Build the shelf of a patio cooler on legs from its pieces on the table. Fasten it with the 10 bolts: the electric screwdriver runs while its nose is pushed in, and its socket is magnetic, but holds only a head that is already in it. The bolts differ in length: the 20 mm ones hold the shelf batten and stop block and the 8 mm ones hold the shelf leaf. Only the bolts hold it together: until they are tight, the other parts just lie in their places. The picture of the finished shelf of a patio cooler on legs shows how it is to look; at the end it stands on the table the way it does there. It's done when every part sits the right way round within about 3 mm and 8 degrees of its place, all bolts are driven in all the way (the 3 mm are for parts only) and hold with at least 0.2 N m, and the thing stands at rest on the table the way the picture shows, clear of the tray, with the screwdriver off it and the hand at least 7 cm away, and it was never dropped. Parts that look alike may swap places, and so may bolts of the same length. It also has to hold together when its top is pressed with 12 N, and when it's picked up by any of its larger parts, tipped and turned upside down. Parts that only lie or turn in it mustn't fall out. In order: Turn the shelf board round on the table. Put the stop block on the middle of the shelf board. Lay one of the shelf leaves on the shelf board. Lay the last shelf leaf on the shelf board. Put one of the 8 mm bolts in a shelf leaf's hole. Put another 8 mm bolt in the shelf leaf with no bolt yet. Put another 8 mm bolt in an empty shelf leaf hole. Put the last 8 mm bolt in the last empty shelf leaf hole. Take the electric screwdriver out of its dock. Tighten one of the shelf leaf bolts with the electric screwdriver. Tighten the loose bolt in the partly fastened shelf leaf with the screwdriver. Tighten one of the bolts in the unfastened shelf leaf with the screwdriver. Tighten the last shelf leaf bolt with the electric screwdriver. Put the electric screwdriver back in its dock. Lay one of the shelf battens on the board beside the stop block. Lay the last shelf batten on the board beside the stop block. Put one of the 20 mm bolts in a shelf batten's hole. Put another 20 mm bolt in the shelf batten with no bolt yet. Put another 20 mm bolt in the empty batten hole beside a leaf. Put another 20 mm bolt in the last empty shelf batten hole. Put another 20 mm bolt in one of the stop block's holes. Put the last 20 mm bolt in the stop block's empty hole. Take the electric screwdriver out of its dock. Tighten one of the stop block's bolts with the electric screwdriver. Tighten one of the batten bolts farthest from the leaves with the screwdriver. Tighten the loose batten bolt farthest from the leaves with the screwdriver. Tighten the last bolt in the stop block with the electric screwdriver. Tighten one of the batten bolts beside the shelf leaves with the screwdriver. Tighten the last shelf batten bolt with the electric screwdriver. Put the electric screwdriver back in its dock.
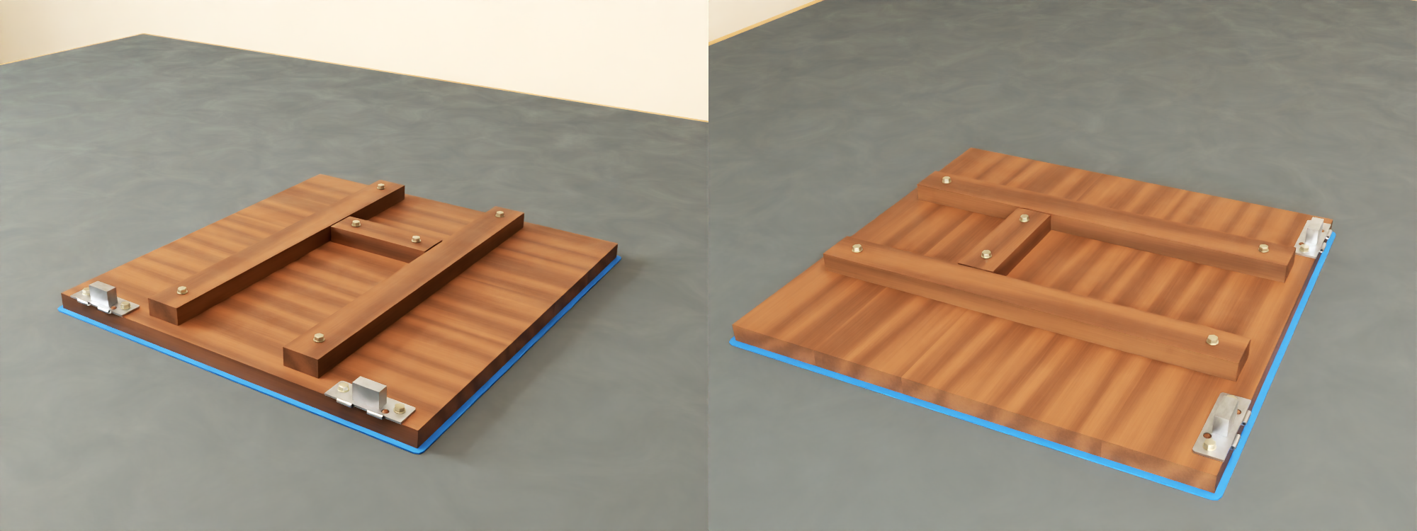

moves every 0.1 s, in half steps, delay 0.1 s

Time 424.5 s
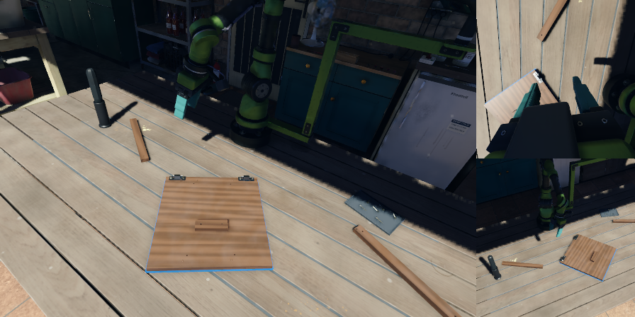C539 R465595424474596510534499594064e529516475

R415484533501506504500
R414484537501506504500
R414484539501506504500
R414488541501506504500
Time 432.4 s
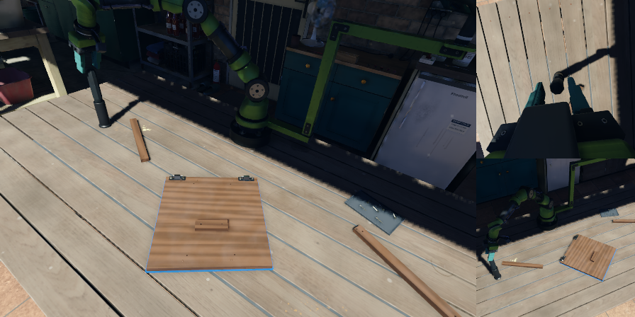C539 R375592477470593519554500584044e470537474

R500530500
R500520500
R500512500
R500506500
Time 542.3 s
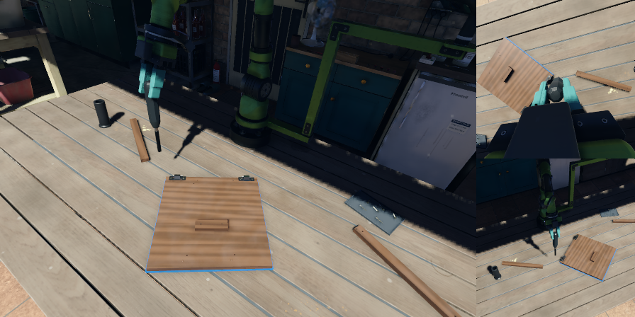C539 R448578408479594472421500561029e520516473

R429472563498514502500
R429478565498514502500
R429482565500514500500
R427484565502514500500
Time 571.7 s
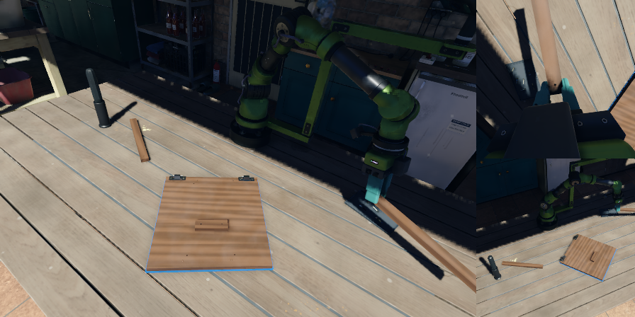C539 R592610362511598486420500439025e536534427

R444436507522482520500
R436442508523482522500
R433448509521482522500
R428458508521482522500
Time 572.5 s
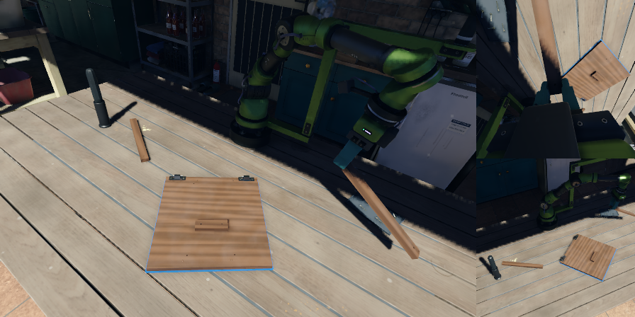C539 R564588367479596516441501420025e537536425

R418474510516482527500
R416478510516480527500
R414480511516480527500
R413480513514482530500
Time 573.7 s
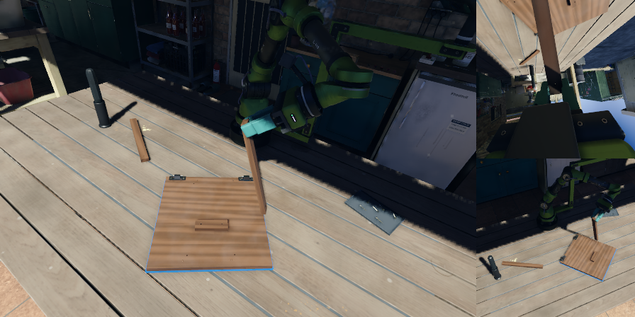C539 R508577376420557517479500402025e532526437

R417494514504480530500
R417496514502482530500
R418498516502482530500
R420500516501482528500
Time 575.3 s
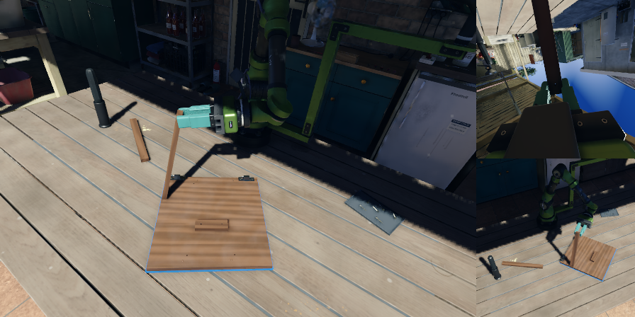C539 R471579384401513492508500400025e525521448

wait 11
R502502500502500498500
R512504500501500494500
R525508501502500487500
R541514502502500479500
R554520504503500473500
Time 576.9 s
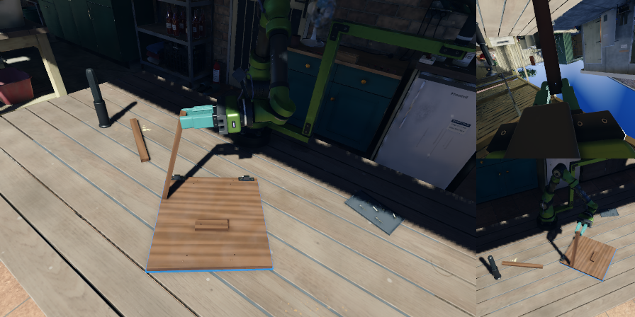C539 R474579384402516492508500400026e525521449

R562528506504500467500
R569534507503500463500
R571540508503500463500
R569544507503500463500
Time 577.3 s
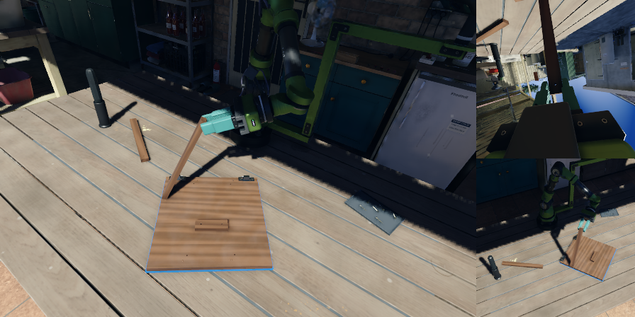C539 R485583385406534492508500400026e526520452

R566548505504500460500
R566550505504500460500
R562554504502500461500
R560556504503500463500
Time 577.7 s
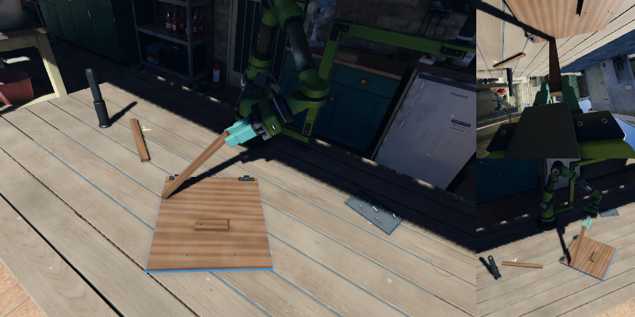C539 R502594386421561494508500400026e527519453

R556560505503500463500
R553564508503500463500
R548566507505500462500
R544566504505500462500
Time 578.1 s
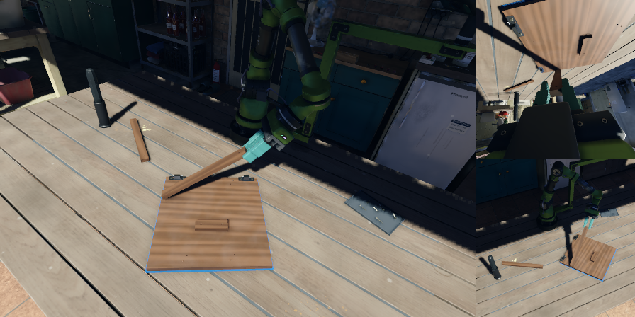C539 R515607387440580495508500400026e526520452

R541568502503500463500
R537570503503500463500
R529568502503500465500
R523562502502500469500
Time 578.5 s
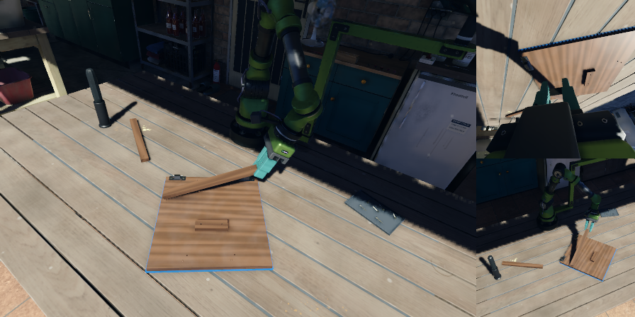C539 R523620388460592497508500400026e524521448

R515552501501500473500
R511544502502500477500
R508536500502500481500
R506532501503500483500
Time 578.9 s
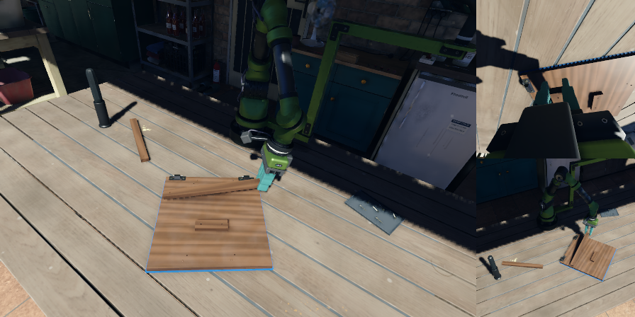C539 R527634388482598498508499400026e521523443

R504532501501500484500
R502532502501500485500e474512481
R502528500502500487500
R502522500502500487500
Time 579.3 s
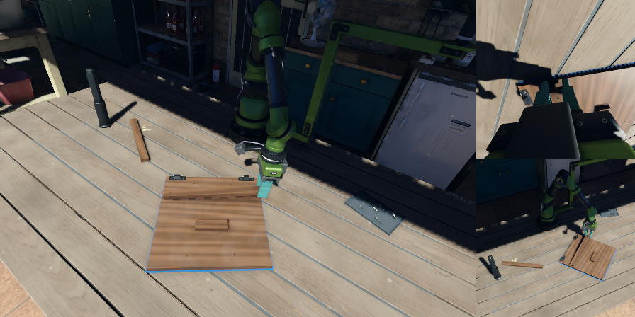C539 R528641388493600499508500400026e517526438

R500516500500500490500
R500510500501500494500
hold
R500500500500500498500
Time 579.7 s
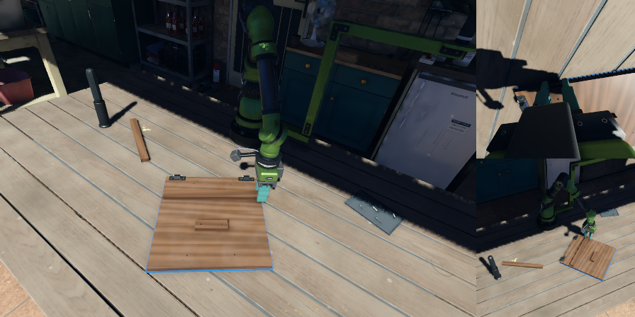C539 R528644388500600500508500400025e514527436

R500500500
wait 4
R500500500500500500515
hold
hold
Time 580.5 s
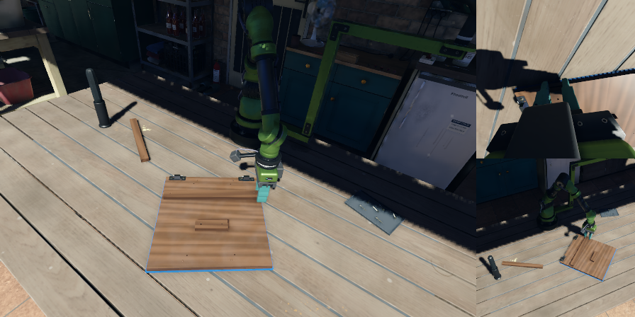C539 R528645388500600500508500400025e514527436

hold
hold
hold
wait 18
R500496500
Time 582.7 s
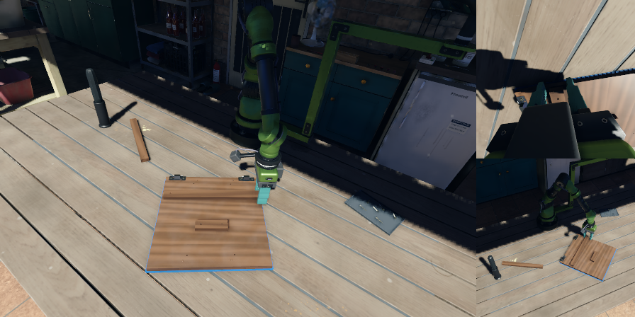C539 R528645388500600500508500400040e514527436

R500488500500500500514
R496474501
R490460502
R477448498
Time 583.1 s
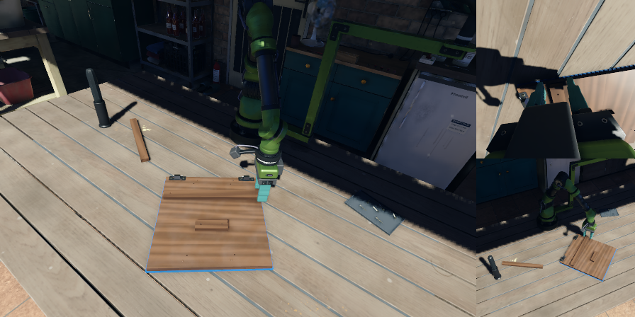C539 R528640388500600500508500400050e514526438

R463440497
R448444496
R436454494
R427466494
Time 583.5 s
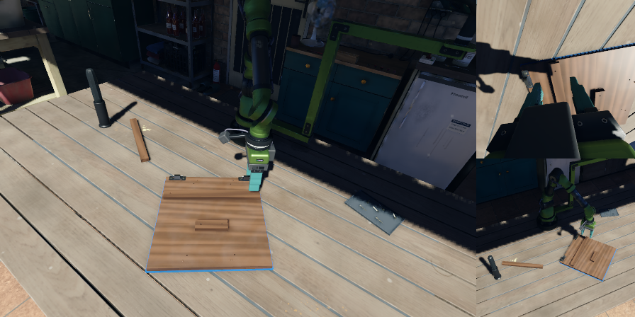C539 R518628388500600499508499400054e513522447

R425474494
R425480494
R427484494
R440492496
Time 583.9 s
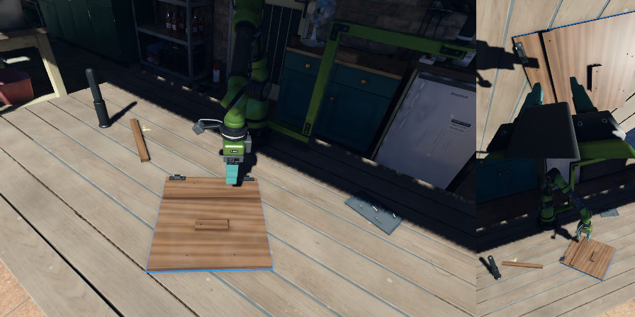C539 R502623386500600499508499400054e510521450

R455500497
R473506497
R489506498
R496504501
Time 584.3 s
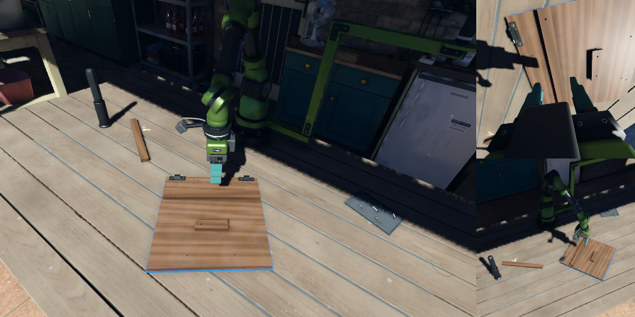C539 R494623386500600499508499400054e506522450

hold
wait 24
R500500500500500500484
R500506498
R500514498
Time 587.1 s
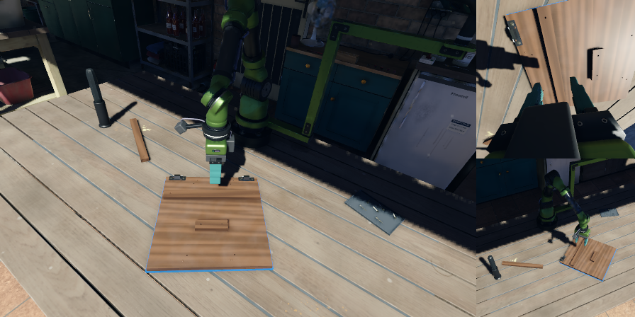C539 R494623386500600499508499400054e506522449

R500526500
R498538500
R498546498
R496550499
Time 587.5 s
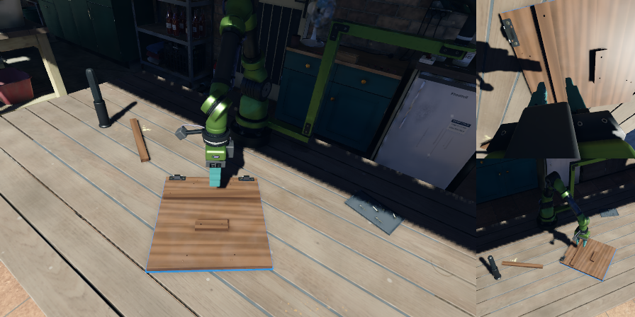C539 R493629386500600499508499400038e504524447

R496546499
R498542500
R498536502
R498528502
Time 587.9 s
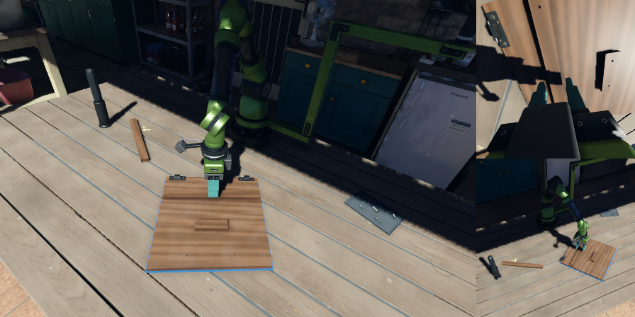C539 R493638385500600500508500400038e501527441

R500520500
R500514498
hold
R500502500
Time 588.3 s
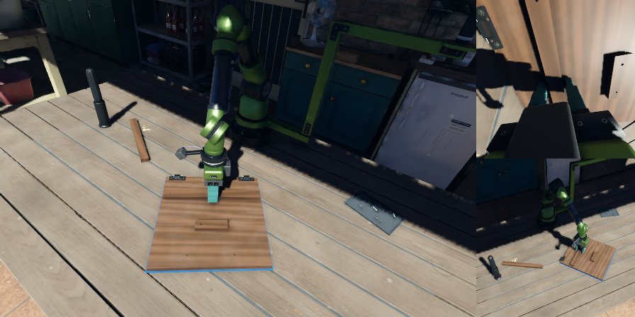C539 R492644386500600500508500400038e499529438

R500500500500500500462
hold
R500500500
hold
hold
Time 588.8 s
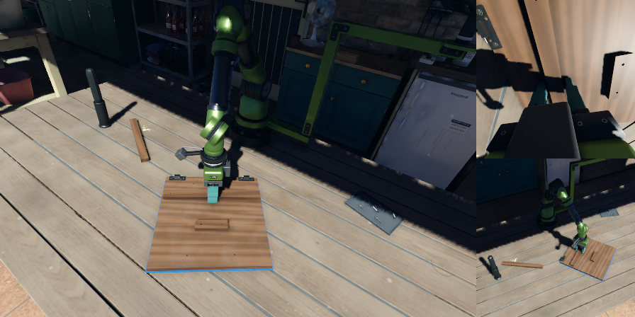C539 R492644385500600499508500400031e499530438

hold
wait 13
R500498500
R500494500
R500488498500504500500
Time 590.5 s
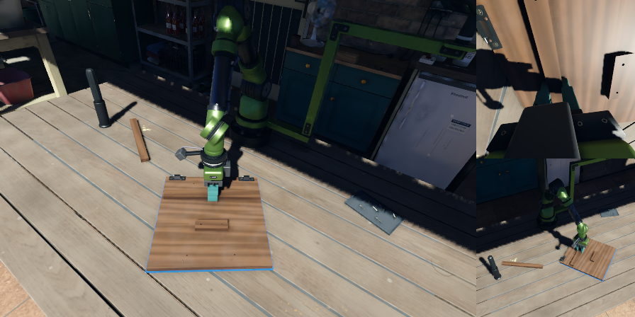C539 R492644386500600500508500400025e499530438

R500482498500510500500
R499478496500516500500
R496480493500524500500
R494486489500530500500
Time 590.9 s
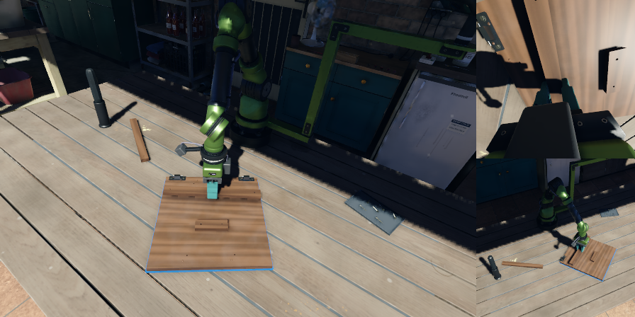C539 R492640385500600499501499400025e500528440

R491488487500532500500
R491490487500534500500
R491494485500534500500
R489496486500534500500
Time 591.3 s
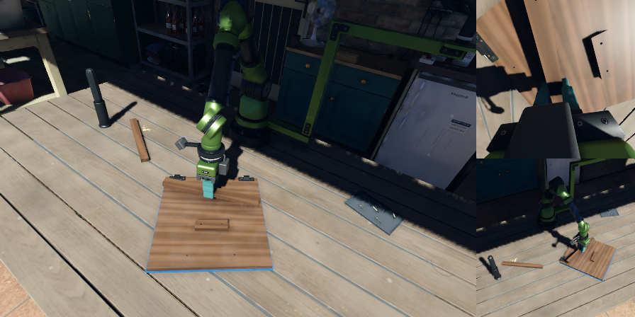C539 R491638382500600500477500403025e502528439

R489496486500534500500
R489496486500534500500
R489496484500534500500
R489498484500534500500
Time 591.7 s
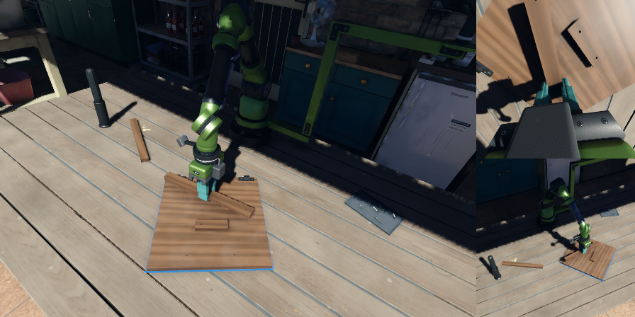C539 R489637380500600500455500411025e502529437

R489500484500534500500
R487500484500534502500
R487500484500534500500
R488498482500534500500
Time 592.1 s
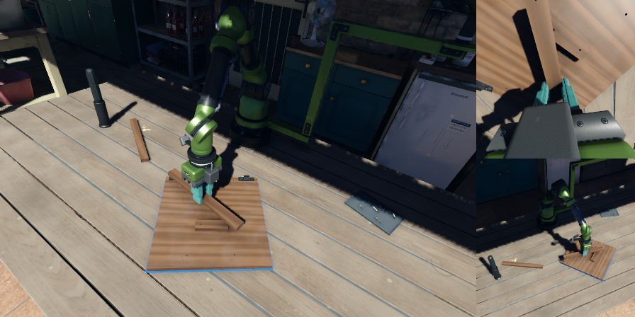C539 R486637376500600500431500428025e502531434

R488498482500534500500
R486500482500534500500
R487500484500534500500
R489500486500534500500
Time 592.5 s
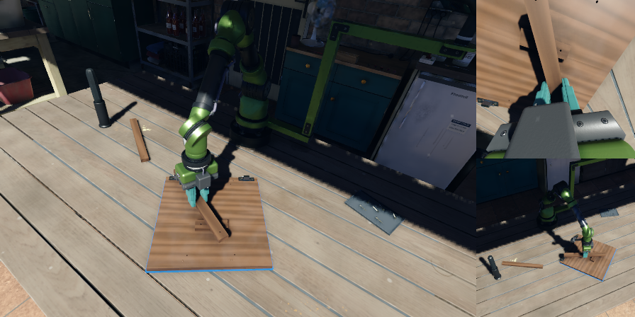C539 R483636372500600500415500448025e502533431

R489502486498532500500
R489502486498532502500
R491504487500532502500
R494506489500530500500
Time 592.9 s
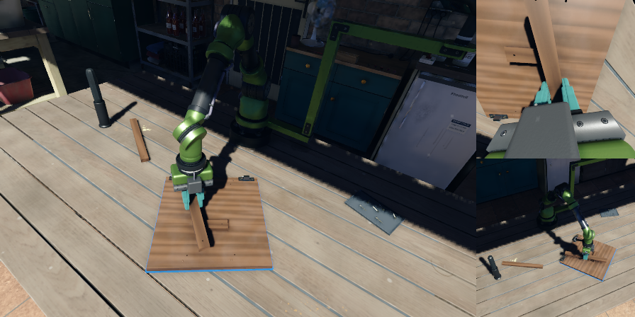C539 R480637369500600500404500471025e502535429

R495508493500524500500
R497508495500518500500
R500508498500512500500
R500504500
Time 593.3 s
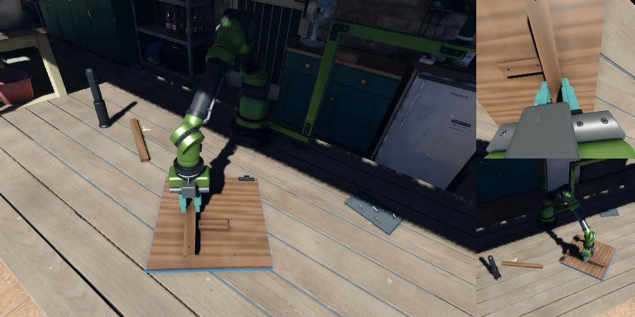C539 R479638367500600500401500490025e503537426

R500502500
hold
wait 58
R500502500
R498508500
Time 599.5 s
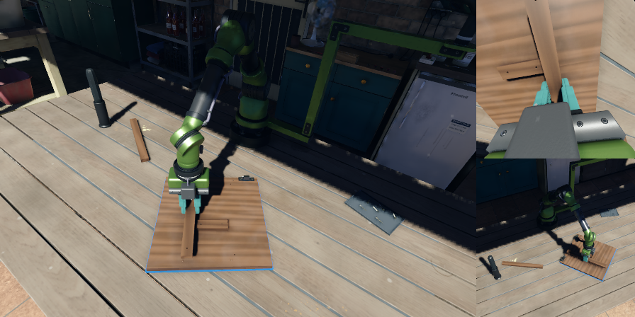C539 R479639367500600500400500492025e503537426

R498514500
R500518500
R502518500
R500516500
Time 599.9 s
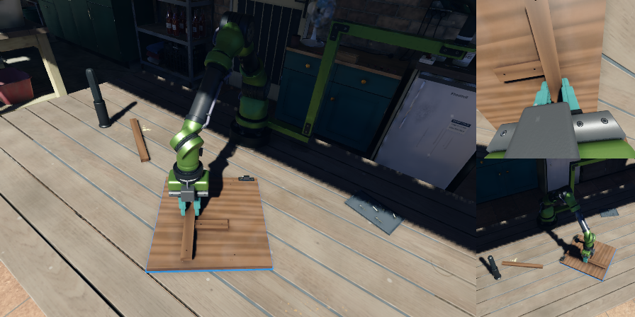C539 R479641367500600500400500492025e502538425

R500510500
hold
R502504500500500500500
hold
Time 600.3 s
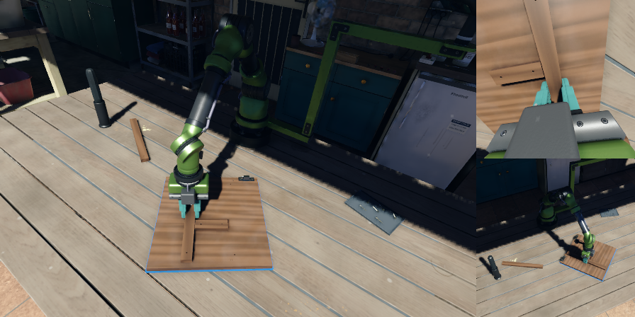C539 R479644367499600500400500492025e502539424

hold
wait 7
R500500500500500500514
R500500500500500500510
hold
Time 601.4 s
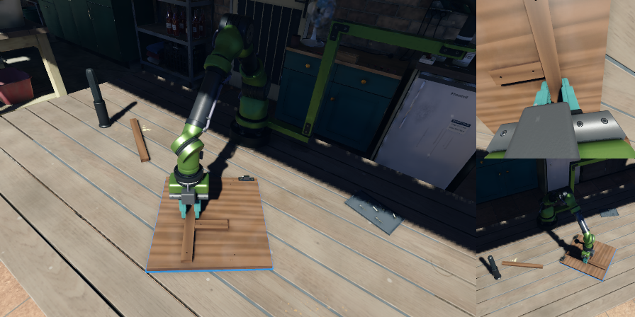C539 R479644367499600500400499492025e502539424

hold
hold
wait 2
R500494500
R500486500500500500509
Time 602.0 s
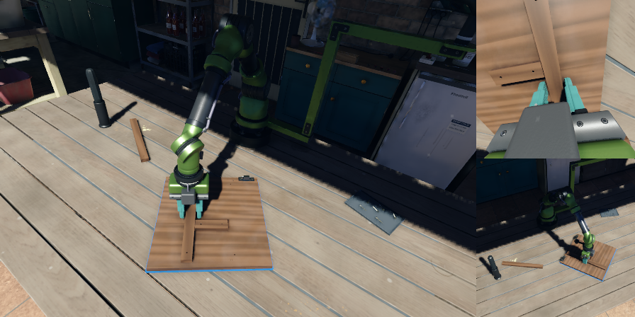C539 R479644367500600500400500492035e502539424

R500476498
R500470498
R500474500
R500482500
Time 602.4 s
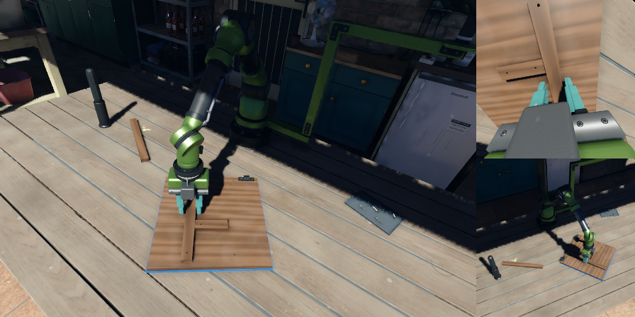C539 R479639367500600500400499492039e503537426

hold
hold
hold
hold
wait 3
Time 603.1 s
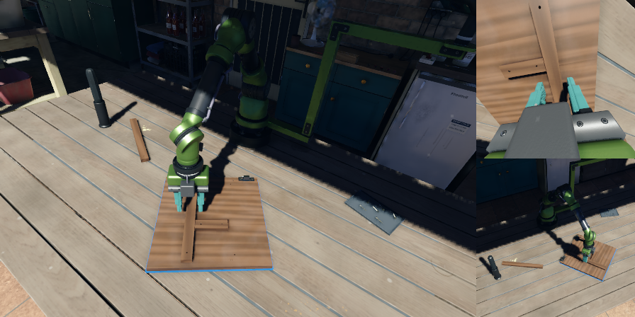C539 R479637367500600500400500492044e503536427

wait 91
R500498502
R498492502
R496486503500500500510
R490474510500498500500
R484460522500496500500
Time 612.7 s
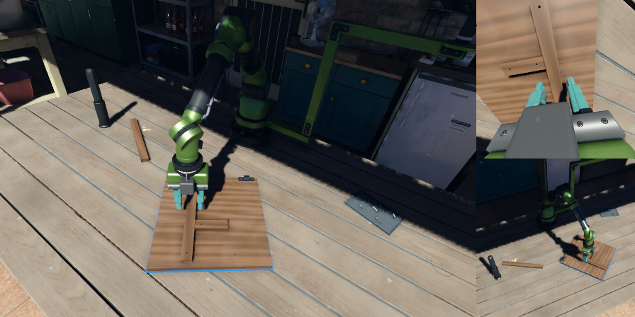C539 R478635367500600500400500492044e503535428

R472454536500494500500
R461456549500492500500
R451464561502492498500
R446470566502490500500
